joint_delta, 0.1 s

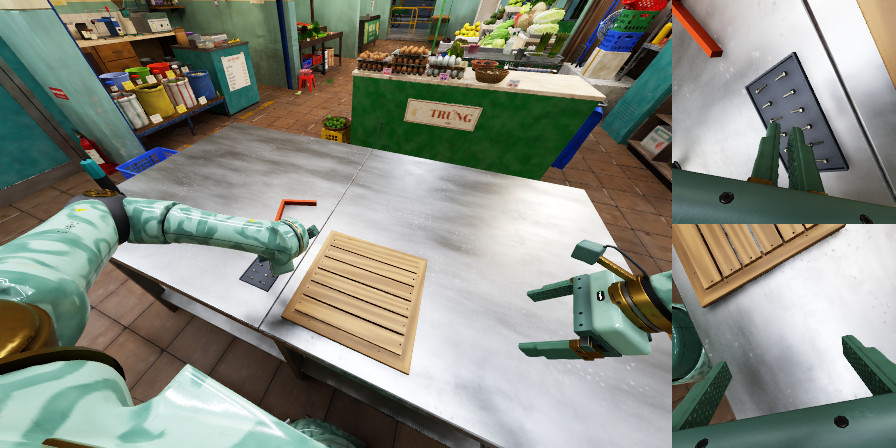R joints 37 41 -16 118 124 -135 21, 440 -227 163, 6 40 -92, 97 -25 -5, 110. L joints 70 56 -90 123 83 -127 71, 430 329 65, 27 48 -83, -62 -58 -53, 10. Torso joints 284. Base. Head 23 46. Camera 162 32 561, 64 27 -72, 39 -92 0

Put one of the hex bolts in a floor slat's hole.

R520462492488506505480500 L553414442425685347496501 B500500500 E501500
